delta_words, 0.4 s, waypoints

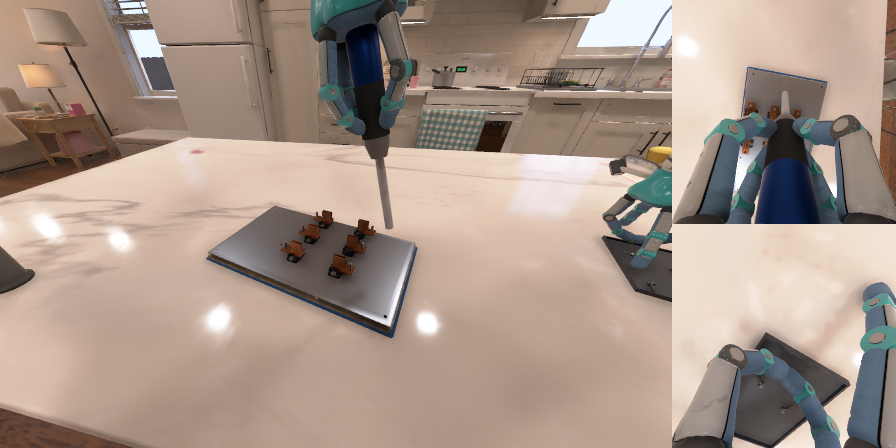R 524 248 314, -1 100 -3, 74 -1 -67, 0, tips 0 -4 110, 83 0 118, 0 4 111, -84 0 117. L 40 41 262, 24 97 -9, 47 -20 -86, 23, tips 0 20 121, 17 0 122, 0 -17 121, -20 0 122. Base. Camera 262, 0 56 83, 100 0 0

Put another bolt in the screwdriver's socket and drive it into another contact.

R left 9 up 17 near 3 cw 1 tipleft 1 open 1t500502498i500500500m500496497r500500500 L right 47 up 35 away 12 tipnear 11 ccw 14 tipright 18 close 15t500472480i461499466m500539467r539499468 B500500500
